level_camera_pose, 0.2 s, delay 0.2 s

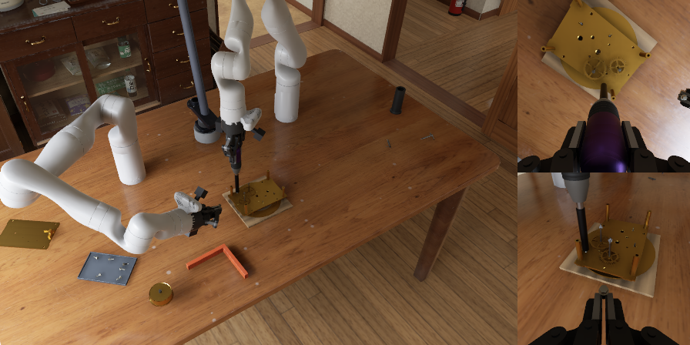R -135 1107 992, 54 49 69, 79 0 -61, 3. L -72 992 1129, 0 100 0, -37 0 -93, 33. Camera 1194, 0 69 72, 100 0 0
R466777498554549569579500439003 L482748532500600500463500407033

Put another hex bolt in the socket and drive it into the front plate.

R466777498554549569579500439000 L482750532499600500463500407000
